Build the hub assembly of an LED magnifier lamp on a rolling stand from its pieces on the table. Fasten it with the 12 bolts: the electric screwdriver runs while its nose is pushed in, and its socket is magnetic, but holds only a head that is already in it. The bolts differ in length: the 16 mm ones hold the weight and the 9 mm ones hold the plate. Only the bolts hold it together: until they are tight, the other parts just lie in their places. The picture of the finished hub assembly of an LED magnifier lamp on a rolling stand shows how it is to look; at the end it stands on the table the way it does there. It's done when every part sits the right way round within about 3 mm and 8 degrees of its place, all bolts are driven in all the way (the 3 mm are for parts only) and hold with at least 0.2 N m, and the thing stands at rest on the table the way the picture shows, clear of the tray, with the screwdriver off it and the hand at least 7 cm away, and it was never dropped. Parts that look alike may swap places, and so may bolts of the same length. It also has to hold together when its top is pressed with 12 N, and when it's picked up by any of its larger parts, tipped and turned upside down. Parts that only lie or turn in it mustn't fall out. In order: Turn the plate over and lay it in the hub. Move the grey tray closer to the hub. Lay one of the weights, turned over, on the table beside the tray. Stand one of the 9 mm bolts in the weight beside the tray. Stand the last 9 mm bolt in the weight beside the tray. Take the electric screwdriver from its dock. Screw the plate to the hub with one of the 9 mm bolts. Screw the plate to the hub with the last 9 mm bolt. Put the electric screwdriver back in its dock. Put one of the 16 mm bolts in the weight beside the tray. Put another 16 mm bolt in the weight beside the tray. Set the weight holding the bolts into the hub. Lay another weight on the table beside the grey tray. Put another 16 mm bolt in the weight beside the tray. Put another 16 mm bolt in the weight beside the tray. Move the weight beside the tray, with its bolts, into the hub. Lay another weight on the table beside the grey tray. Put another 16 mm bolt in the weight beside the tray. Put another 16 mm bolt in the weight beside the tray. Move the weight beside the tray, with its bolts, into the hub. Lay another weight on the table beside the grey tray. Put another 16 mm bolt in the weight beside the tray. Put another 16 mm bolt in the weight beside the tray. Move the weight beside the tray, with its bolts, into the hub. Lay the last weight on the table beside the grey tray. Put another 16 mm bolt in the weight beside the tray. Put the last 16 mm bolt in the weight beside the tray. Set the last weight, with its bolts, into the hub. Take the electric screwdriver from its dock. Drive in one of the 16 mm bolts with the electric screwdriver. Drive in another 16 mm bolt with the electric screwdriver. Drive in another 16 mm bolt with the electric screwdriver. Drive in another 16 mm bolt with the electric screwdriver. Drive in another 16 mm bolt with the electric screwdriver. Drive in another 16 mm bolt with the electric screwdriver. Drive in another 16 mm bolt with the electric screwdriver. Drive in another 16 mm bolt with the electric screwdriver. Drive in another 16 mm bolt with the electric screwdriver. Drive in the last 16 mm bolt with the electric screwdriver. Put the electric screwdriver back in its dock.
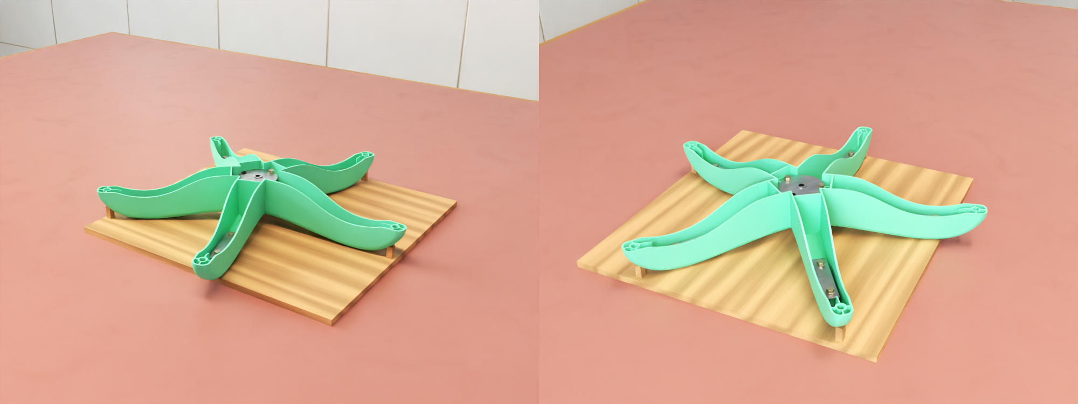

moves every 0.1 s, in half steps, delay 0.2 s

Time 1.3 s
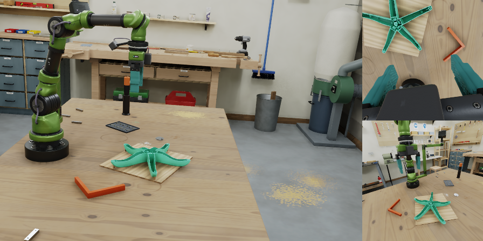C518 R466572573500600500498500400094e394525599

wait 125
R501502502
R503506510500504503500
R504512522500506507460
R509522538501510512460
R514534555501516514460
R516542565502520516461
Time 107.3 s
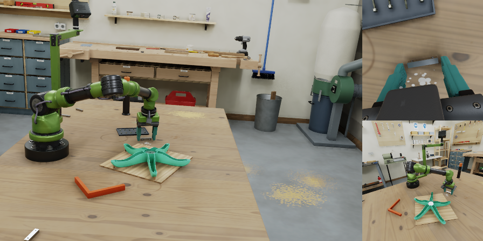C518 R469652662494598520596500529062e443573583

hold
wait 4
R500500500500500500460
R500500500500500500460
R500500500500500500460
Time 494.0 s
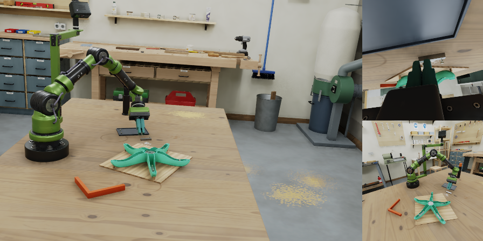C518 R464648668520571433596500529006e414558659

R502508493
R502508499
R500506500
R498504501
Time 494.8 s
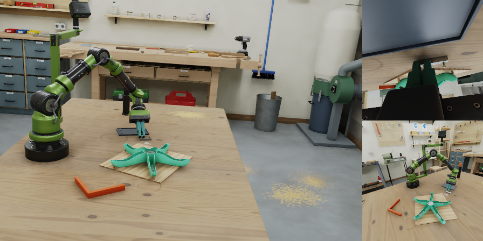C518 R464651665520571433596500529006e415558658

hold
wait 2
R500502500
R500504500500500500514
R500502500500500500506
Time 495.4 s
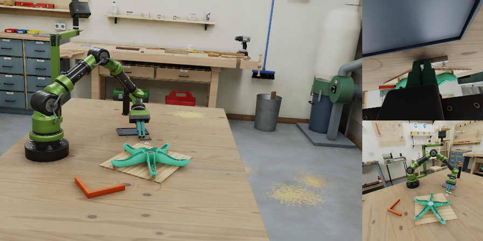C518 R464651665520571433596500529006e415559658

hold
R500500500
hold
hold
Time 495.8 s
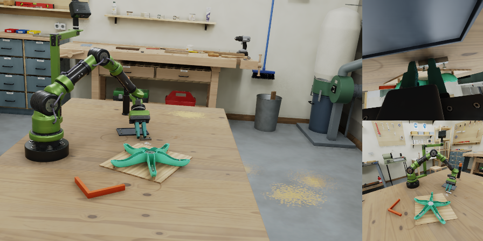C518 R464651665520571433596500529019e415559658

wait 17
R500498500
R500494500
R500486500
R500478500500502500500
R502472499503508500522
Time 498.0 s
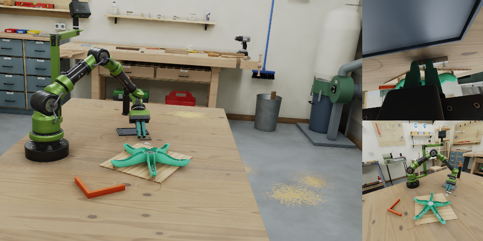C518 R464651665520571433596500529012e415558658

R502474499506518501500
R503480498507528502500
R504490499508536501500
R506498498513542500500
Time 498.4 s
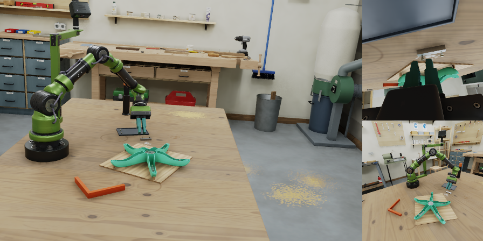C518 R464645664516573433597500522012e415556656

R507500500514546499500
R507500500512546499500
R507502500512546499500
R508504501513546498500
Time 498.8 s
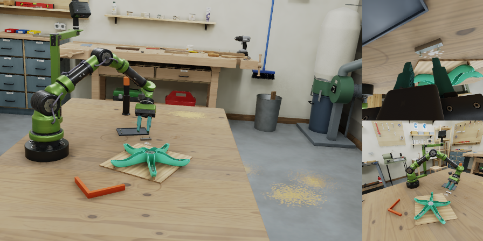C518 R466644664492579440599499487034e421559653

R510502503514546495500
R510502503512548493500
R510504503511546492500
R511504502511546492500
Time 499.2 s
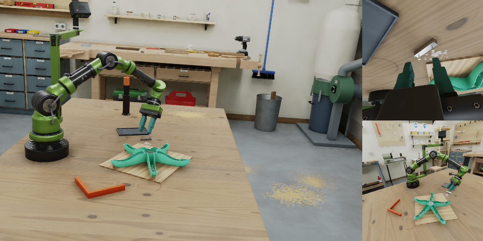C518 R467644665477584452590500457034e425561650

R511502502511546492500
R512504503510546490500
R514504502507546490500
R514504502507544490500
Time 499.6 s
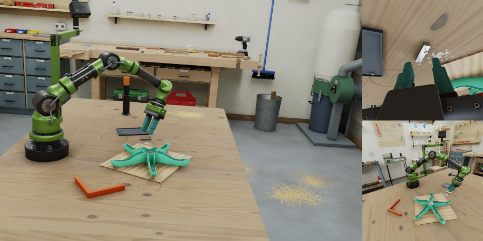C518 R470645665468590472566500425034e429560644

R512504503507540490500
R511504502504534492500
R507502500502524493500
R506502501502514496500
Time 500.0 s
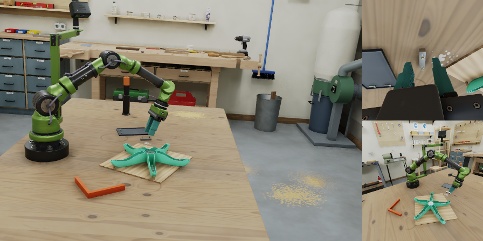C518 R473646666468594487538500408034e430558641

hold
hold
hold
hold
